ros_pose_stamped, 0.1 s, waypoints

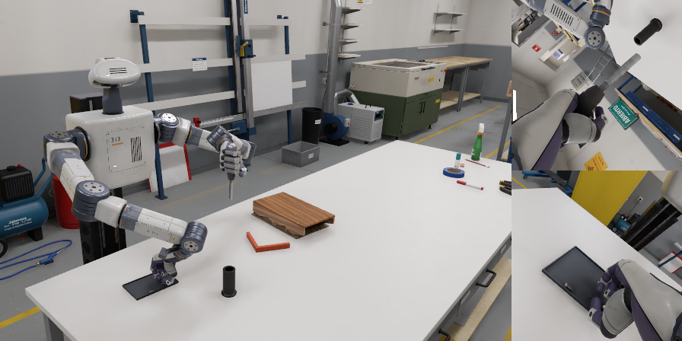R 529 -152 9, -4 -9 -99, -99 -9 5, 0, tips 17 35 106, 18 58 107, 6 43 74, -10 40 66, -21 39 59. L 622 138 347, 98 17 -9, -15 97 19, 0, tips 35 -64 103, 20 -39 66, 5 -37 67, -9 -31 64, -21 -30 63. Base. Camera 1545 -863 815, -63 71 -33, 74 67 3
right_pose: {position: {x: 0.5289, y: -0.1515, z: 0.0091}, orientation: {x: 0.738, y: -0.673, z: 0.014, w: 0.048}}
right_gripper: {position: 0.0005}
right_thumb: {thumb_x: 0.0175, thumb_y: 0.0353, thumb_z: 0.1061}
right_index: {index_x: 0.0184, index_y: 0.0581, index_z: 0.1075}
right_middle: {middle_x: 0.0064, middle_y: 0.0435, middle_z: 0.0744}
right_ring: {ring_x: -0.0096, ring_y: 0.0400, ring_z: 0.0662}
right_little: {little_x: -0.0214, little_y: 0.0390, little_z: 0.0592}
left_pose: {position: {x: 0.6217, y: 0.1383, z: 0.3469}, orientation: {x: 0.005, y: 0.737, z: 0.122, w: 0.664}}
left_gripper: {position: 0.0000}
left_thumb: {thumb_x: 0.0345, thumb_y: -0.0644, thumb_z: 0.1026}
left_index: {index_x: 0.0202, index_y: -0.0392, index_z: 0.0658}
left_middle: {middle_x: 0.0054, middle_y: -0.0373, middle_z: 0.0666}
left_ring: {ring_x: -0.0089, ring_y: -0.0314, ring_z: 0.0642}
left_little: {little_x: -0.0215, little_y: -0.0296, little_z: 0.0630}
base: {forward: 0.0000, left: 0.0000, turn_left: 0.000}

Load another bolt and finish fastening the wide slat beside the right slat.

right_pose: {position: {x: 0.5286, y: -0.1535, z: 0.0061}, orientation: {x: 0.739, y: -0.672, z: 0.017, w: 0.044}}
right_gripper: {position: 0.0000}
right_thumb: {thumb_x: 0.0171, thumb_y: 0.0351, thumb_z: 0.1064}
right_index: {index_x: 0.0181, index_y: 0.0583, index_z: 0.1076}
right_middle: {middle_x: 0.0063, middle_y: 0.0435, middle_z: 0.0740}
right_ring: {ring_x: -0.0096, ring_y: 0.0400, ring_z: 0.0654}
right_little: {little_x: -0.0212, little_y: 0.0391, little_z: 0.0595}
left_pose: {position: {x: 0.6213, y: 0.1381, z: 0.3475}, orientation: {x: 0.004, y: 0.742, z: 0.116, w: 0.660}}
left_thumb: {thumb_x: 0.0344, thumb_y: -0.0658, thumb_z: 0.1022}
left_index: {index_x: 0.0201, index_y: -0.0453, index_z: 0.0570}
left_middle: {middle_x: 0.0045, middle_y: -0.0453, middle_z: 0.0614}
left_ring: {ring_x: -0.0101, ring_y: -0.0422, ring_z: 0.0553}
left_little: {little_x: -0.0226, little_y: -0.0415, little_z: 0.0480}
base: {forward: 0.0000, left: -0.0005, turn_left: 0.000}
